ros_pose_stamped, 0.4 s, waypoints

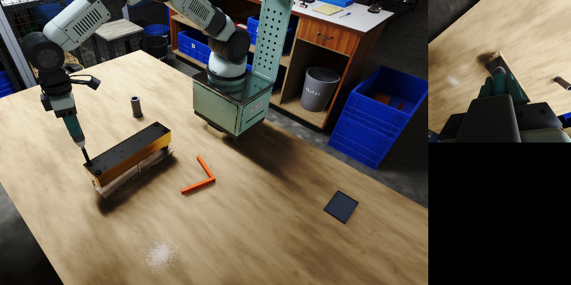R 581 -96 274, 0 0 -100, -34 -94 0, 32. Camera 754 585 790, -55 -48 -68, -69 72 4
pose: {position: {x: 0.5809, y: -0.0958, z: 0.2740}, orientation: {x: -0.985, y: 0.174, z: 0.002, w: 0.000}}
gripper: {position: 0.0320}

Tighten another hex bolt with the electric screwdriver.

pose: {position: {x: 0.5820, y: -0.0968, z: 0.2740}, orientation: {x: -0.985, y: 0.174, z: 0.001, w: 0.000}}
gripper: {position: 0.0014}
